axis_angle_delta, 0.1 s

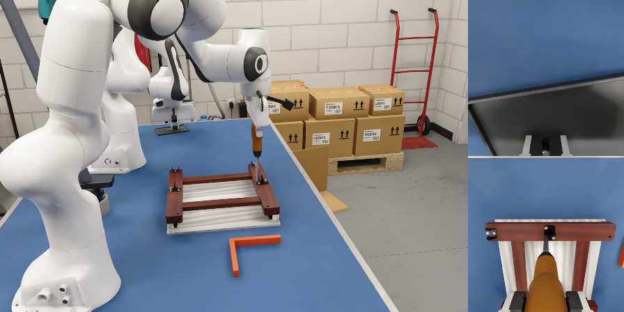R 508 -3 228, 3 0 -100, 0 -100 0, 35. L 236 734 17, 0 0 -100, -100 -5 0, 6. Camera 319 -1138 618, 9 92 -38, 99 -11 -3

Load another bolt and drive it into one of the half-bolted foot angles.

right position: 0.0 0.0 -0.4; rotation: 0.94 0.32 0.08 0.2; gripper: 0.0
left position: 0.1 -0.1 0.0; rotation: -0.72 0.70 -0.02 0.5; gripper: 2.0
